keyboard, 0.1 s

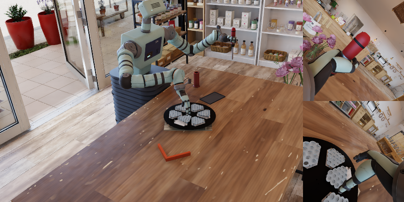R 133 906 1530, 1 100 -2, 24 -2 -97, 81, tips 12 -10 103, 18 89 104, 3 90 105. L 512 705 2064, -12 -2 -99, -99 -9 12, 0, tips 29 -54 86, 17 -33 55, 4 -34 54. Base. Camera 1007, -3 48 88, 100 7 0

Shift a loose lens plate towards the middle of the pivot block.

-
